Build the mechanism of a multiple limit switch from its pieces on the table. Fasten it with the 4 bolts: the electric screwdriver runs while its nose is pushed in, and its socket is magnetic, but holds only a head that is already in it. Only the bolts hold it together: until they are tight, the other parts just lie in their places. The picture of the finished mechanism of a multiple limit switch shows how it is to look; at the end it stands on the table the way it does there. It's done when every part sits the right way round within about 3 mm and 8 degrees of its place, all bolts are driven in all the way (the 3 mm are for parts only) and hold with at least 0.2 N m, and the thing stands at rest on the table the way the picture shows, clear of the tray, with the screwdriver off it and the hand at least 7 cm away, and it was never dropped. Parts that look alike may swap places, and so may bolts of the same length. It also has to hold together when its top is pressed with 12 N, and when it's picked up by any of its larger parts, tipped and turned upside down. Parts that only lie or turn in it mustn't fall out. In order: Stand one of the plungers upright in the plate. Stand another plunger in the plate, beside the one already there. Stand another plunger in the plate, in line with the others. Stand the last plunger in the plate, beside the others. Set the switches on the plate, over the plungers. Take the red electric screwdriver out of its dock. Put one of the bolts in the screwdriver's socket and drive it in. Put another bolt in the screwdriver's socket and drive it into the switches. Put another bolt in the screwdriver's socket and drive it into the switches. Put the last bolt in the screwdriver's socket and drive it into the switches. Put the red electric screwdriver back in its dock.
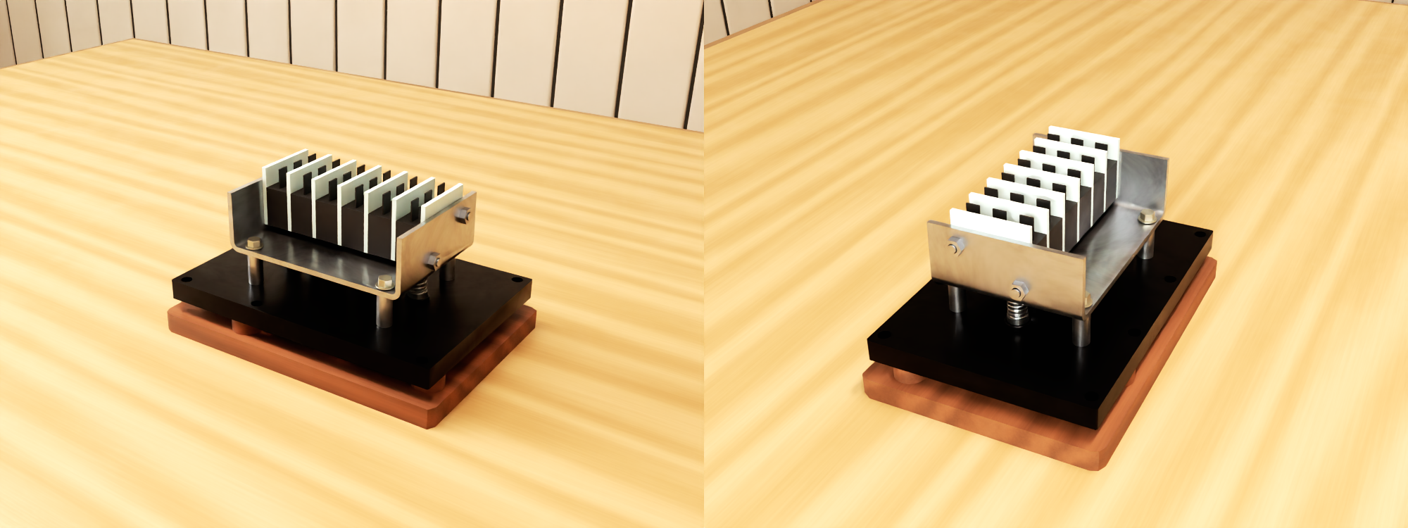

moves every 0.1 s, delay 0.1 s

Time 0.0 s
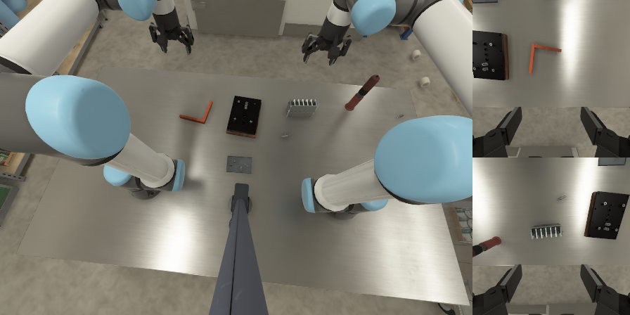C569 R573631396499600500400499510085 L441633412500600500400500510085

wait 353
R504499500500501500500 L497501500500498499500
R513498499498503501500 L491504499500492497500
R524496499496505503500 L483508497499485494500
R536494499495507504500 L474513496499477490500
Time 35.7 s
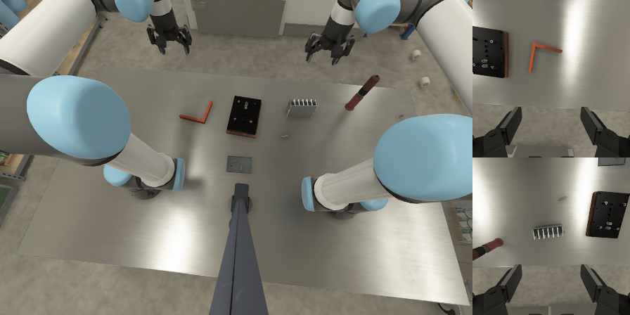C569 R579630396497600497401498514085 L437635411505600499400505498085

R544492498494509504500 L466516495499472488500
R548492497493510504500 L461518494499470487500
R548493496492510505500 L460518494499469487500
R550495496492510505500 L461518495499468488500
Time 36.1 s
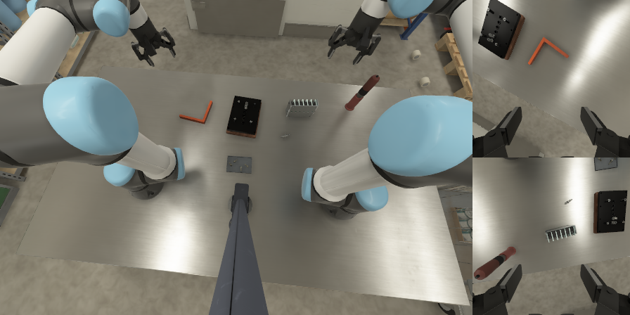C569 R599627394489599489404492528085 L421643409523597504414523455085

R551498498493510504460 L463517495499469488460
R551502498492509504460 L463517495499469487460
R550505498492510505460 L461517495499469487460
R548508497492510505483 L462517494498469488479
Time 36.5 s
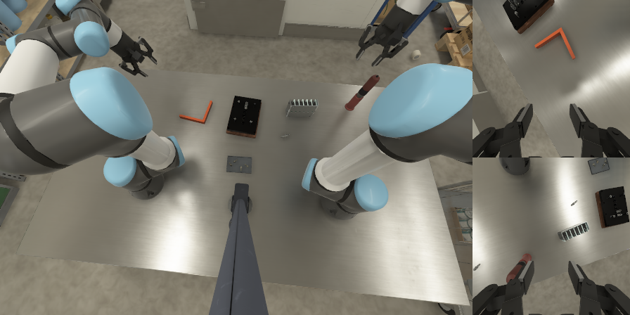C569 R620627393479596481410489543044 L404650407537591517449535421045

R547509497492510504500 L462516494498469488500
R548512498493509504500 L462517494499469488500
R549514499493509504500 L461518494499468488500
R548516498493509504500 L462517495499468488500
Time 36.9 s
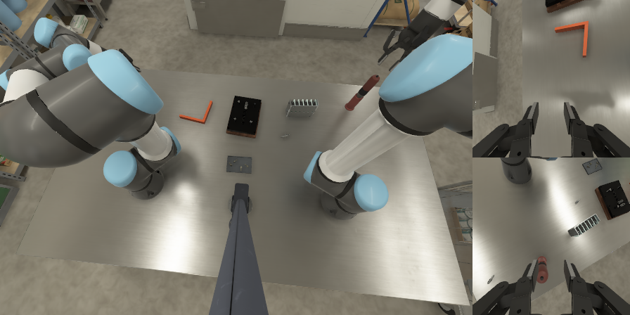C569 R641632393469592476419488557040 L388657404542584534498538408040

R548518497493509504500 L461517495498469488500
R547522496493509504500 L461518495498469488500
R546525496493509504500 L461519495499469488500
R546527497493509504500 L461520495499468488500
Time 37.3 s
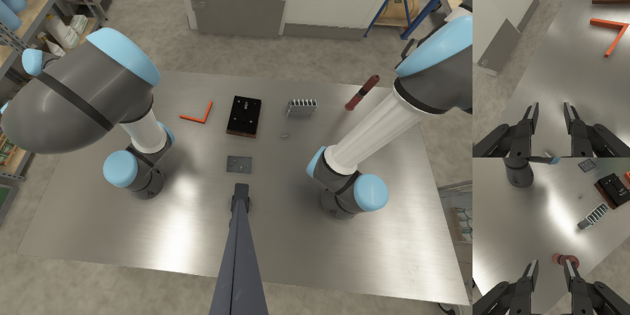C569 R662641391460587471428489569040 L371665402538577551547531418040

R544527498494508504500 L462519496499468488500
R543528499494508504500 L462519495499468488500
R541528498494508503500 L462518494499469488500
R540531498494508503500 L460519494498468487500
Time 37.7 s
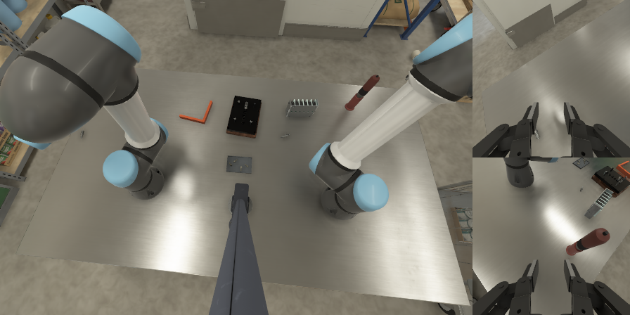C569 R683654390450581469439493579040 L352674399523572566588514454040

R538531499495508504500 L463520495498471489500
R539533499495508504500 L469524496499474491500
R540534499495508503500 L477526498500480493500
R538534500495507503500 L485527498500487496500
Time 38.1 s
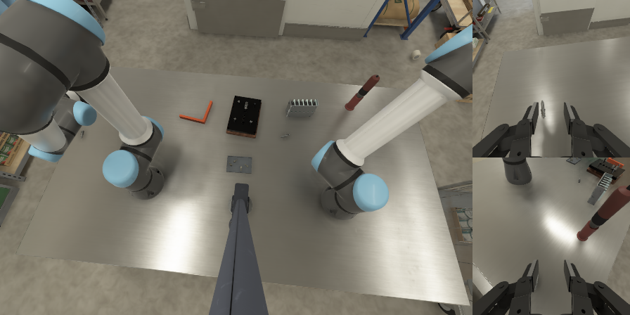C569 R698666390443576469448495585040 L340683397510571570599501484040

R536535499495507503500 L491525499500493498500
R531536497496506503500 L497520500
R524535496497505502500 L499513500
R516533499498503501500 L500506500
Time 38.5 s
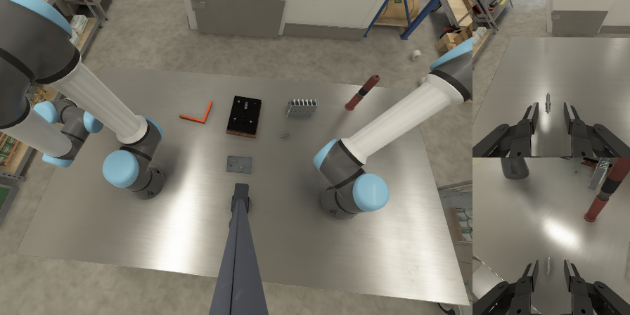C569 R711682389436571470456499590040 L338691397508571570599499490040

R509529501
R502521501500500500500
R500513500
R499506500
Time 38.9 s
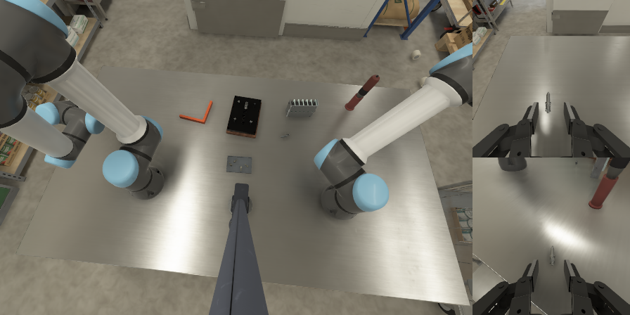C569 R714691389436570470457499590040 L338692397507571571599500490040

hold
R500500500
hold
R500500500
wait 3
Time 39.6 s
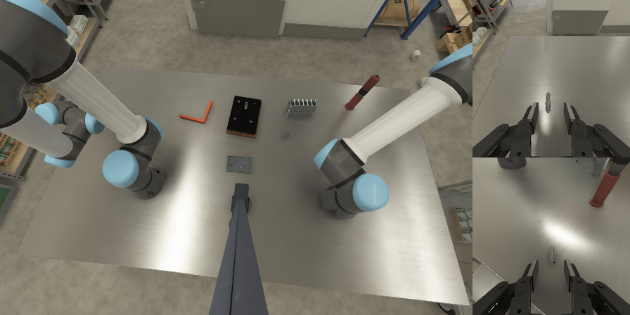C569 R714692389436571470457499590040 L338692397507570571599500490040

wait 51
R498502499500501500488
R493508497
R489514496500501500500
R489517497500501500500
R491516497500501500500
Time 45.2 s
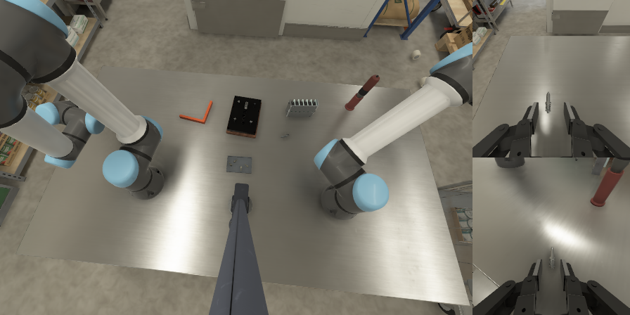C569 R710696388435571471459499591028 L338692397507570571599500490040

R495514498
R498511499
hold
R500502500500500500472
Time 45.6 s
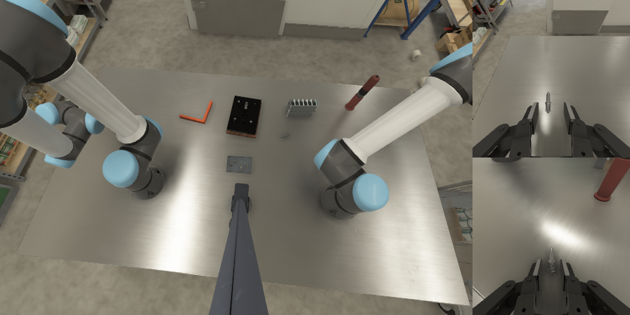C569 R708702387435570471459499591028 L338692397507570571599500490040

hold
R500500500
hold
hold
hold
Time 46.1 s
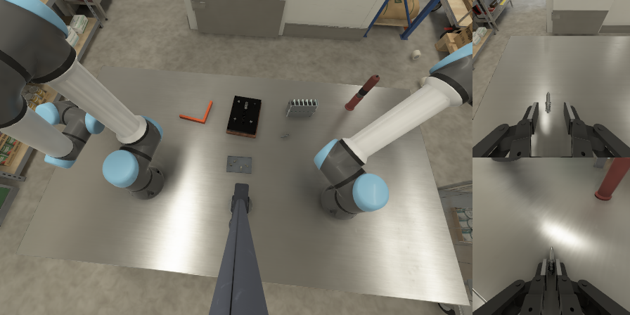C569 R709702387435570471459499591011 L338692397507570571599500490040

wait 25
R500492500
R499482499
R497470499501500499500
R494464498501499499500
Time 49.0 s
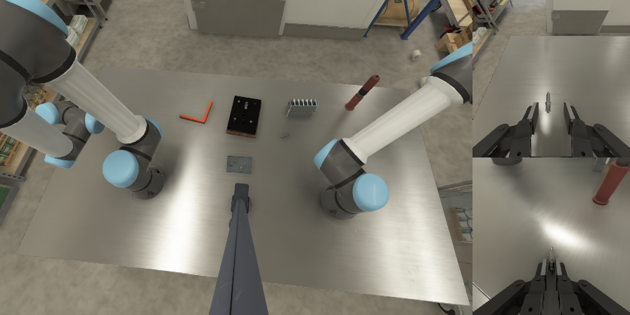C569 R707693387436571472459499591011 L338692397507570571599500490040

R486464496503498498500
R476471493504498497500
R466478490506497495500
R459485487507495494500
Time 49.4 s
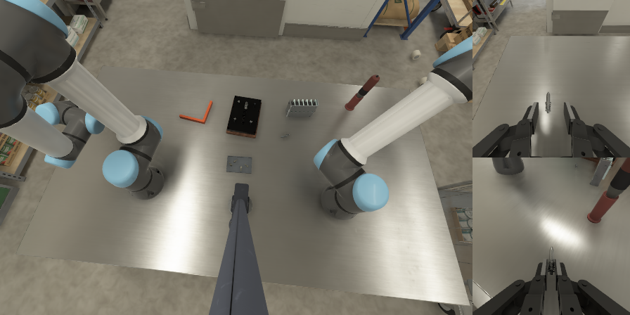C569 R698682384440575474456495590011 L338692397507570571599500490040

R454489485508495493500
R452491485509495493500
R451491486509495493500
R451491486509495492500
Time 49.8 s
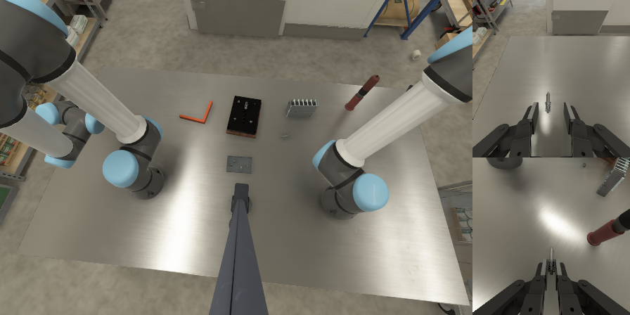C569 R677678378449584480448489585011 L338692397507570571599500490040

R455490488508496493500
R455488490509495493500
R454489490509495493500
R452489491509495493500
